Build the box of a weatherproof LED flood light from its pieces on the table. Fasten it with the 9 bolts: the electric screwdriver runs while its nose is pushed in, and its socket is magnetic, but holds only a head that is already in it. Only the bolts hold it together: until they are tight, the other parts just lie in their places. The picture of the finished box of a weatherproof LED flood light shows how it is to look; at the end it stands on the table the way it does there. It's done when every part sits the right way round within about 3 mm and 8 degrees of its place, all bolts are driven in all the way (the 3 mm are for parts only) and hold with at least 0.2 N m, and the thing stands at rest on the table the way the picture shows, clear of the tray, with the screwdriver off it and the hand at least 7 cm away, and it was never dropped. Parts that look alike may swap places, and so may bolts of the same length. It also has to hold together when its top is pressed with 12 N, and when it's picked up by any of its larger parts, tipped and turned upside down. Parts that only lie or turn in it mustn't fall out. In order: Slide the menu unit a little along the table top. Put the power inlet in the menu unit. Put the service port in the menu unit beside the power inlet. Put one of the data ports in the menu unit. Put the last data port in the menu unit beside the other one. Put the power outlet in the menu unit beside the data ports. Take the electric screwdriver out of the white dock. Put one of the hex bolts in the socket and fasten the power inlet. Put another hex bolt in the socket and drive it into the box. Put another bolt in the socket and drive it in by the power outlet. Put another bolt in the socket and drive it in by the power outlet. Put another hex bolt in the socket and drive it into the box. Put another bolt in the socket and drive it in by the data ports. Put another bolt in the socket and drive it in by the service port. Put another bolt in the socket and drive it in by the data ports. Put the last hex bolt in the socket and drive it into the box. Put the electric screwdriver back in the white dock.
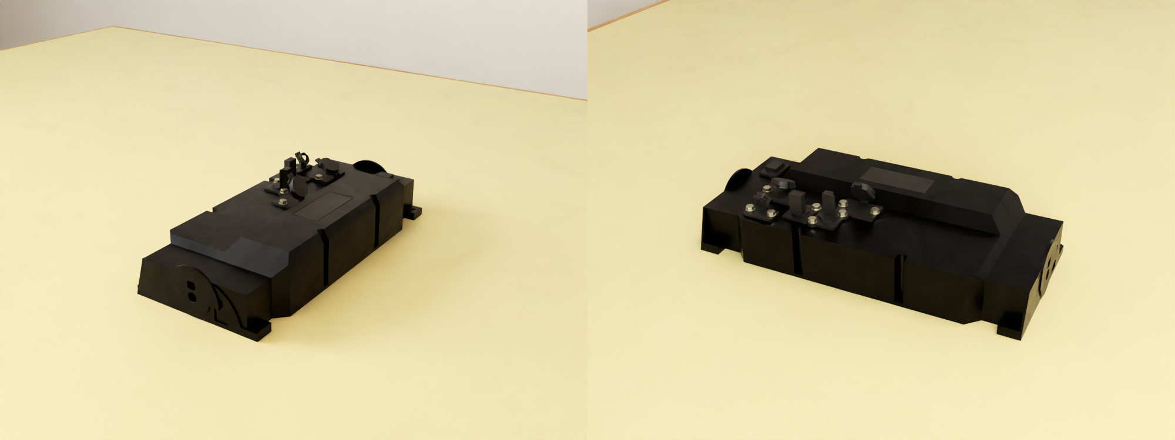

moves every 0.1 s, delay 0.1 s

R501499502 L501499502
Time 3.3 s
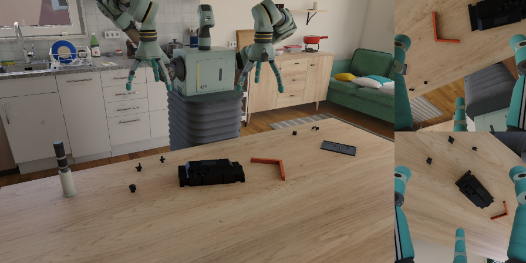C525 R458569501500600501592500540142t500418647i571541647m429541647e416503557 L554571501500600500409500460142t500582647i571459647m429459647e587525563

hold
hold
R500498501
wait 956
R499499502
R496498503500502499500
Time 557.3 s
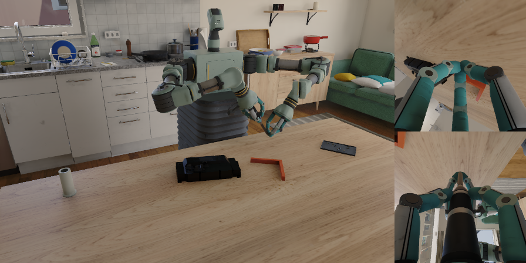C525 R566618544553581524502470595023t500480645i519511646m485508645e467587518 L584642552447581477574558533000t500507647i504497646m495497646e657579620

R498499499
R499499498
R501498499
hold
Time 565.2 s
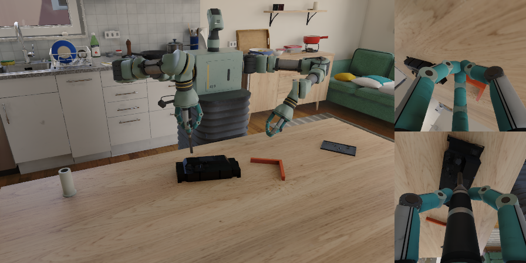C525 R489608494508600505511494599023t500480645i518510646m485508645e428562531 L584642552447582477574558534000t500507647i504497646m495497646e657579620

R492498496499500503500t501520489
Rt501520489
Rt501520490
Rt501520490
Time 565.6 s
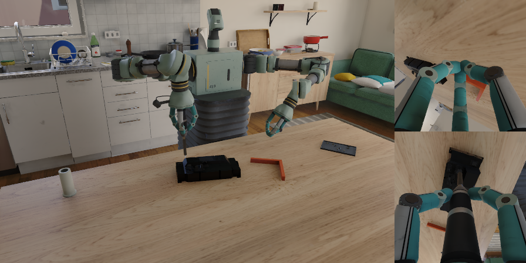C525 R486608492505600504511496599023t500480645i518510646m485508645e427562532 L584642552447582477574558534000t500507647i504497646m495497646e657579620

Rt501520490
hold
hold
Rt501520489
Rt501520489
hold
Rt501520490
Rt501520490
Rt501520490
hold
hold
Rm523486484
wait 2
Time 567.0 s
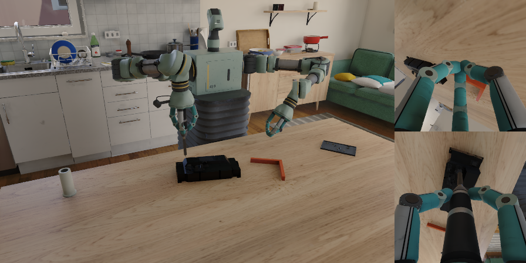C525 R486608492505600504511496599023t500480645i518510646m485508645e427562532 L584642552447582477574558534000t500507647i504497646m495497646e657579620

Rt501520489i474483482
Rt501520489
Rt501520489
Rt501520489
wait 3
R500497501 L498498500499501500500
R500496501500502500500 L494496497497504501500
R500496501500505500500 L486493491494509502500t500484490i482511487m519511486
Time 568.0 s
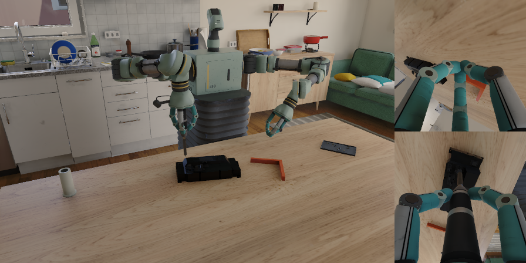C525 R486608492505600504511496599023t500480645i518510646m485508645e427562532 L584642552447581477574558533000t500507647i504497646m495497646e657579620

R500501501500509500500 L476488482490515504500t500492494i490506493m510506492
R501508501500511500500 L466484475486521506500t500502498i502500498m498499498
R501516501500510500500 L459481470482524507500t500507500i508496501m492496501
R501518501500508500500 L455480468479525507500m494496501
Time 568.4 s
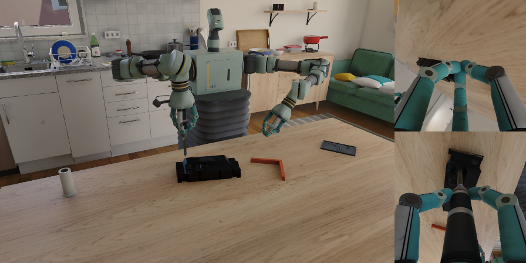C525 R486609492505600503519496598023t500480645i518510646m485508645e427562531 L577639547440577478576563516000t500508646i505497646m495497646e655580614

R500515502 L454479467478524508500t500510501i511494502m490494502
R500509502 L454480467477523508500m492495500
Rt501520489 L454480467476522508500t500506500
Rt501520489 L454481467474521508500t500504500i504498500m496498500
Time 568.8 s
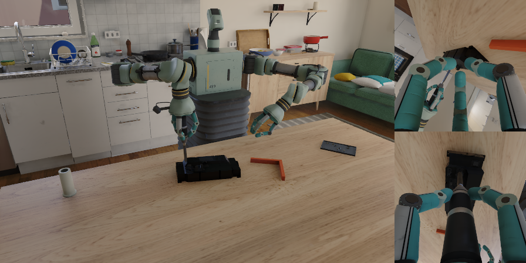C525 R486615492505600503526496596023t500480645i518510646m485508645e426566531 L561632535428566480569569478018t500518647i515492647m486492647e647586602

Rt501520489 L454481468474520509500t500507500i506496500m494496501
Rt501520489 L454481468473519509500
Rt501520489 L454480468472518509500t500504500m496498500
Rt501520489 L454480467471516509500t500504500i504498500m496498500
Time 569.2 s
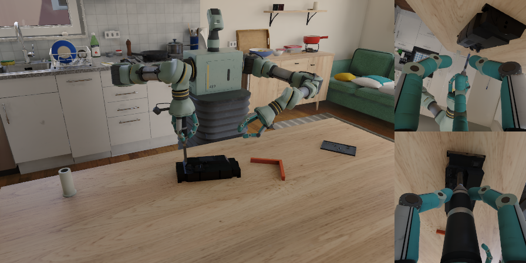C525 R486616492506600503526496596023t500480645i518510646m485508645e426566531 L544626523417552481552563442032t500525647i521488647m480488647e637595590

Rt501520489 L453480467470515509500t500506500i506497500m494497500
Rt501520489 L453480466470514509500m495497500
Rt501520489 L454480467470513509500
Rt501520489 L455480467470511509500t500504500i504498500m496497500
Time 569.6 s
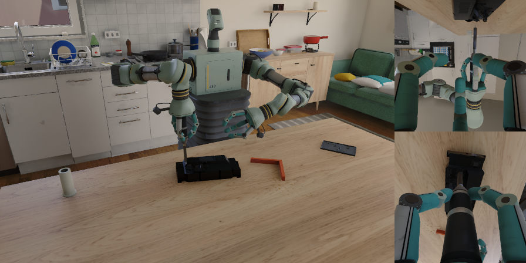C525 R486616492505600503526496597023t500480645i518510646m485508645e426566531 L528619511408537483533543416044t500530647i526485647m474485647e621603580

Rt501520489 L457482469470509509500t500504500i503498500m496498500
Rt501520489 L462484473473507508500
Rt501520489 L471487481478505507500
Rt501520489 L481490489485503505500
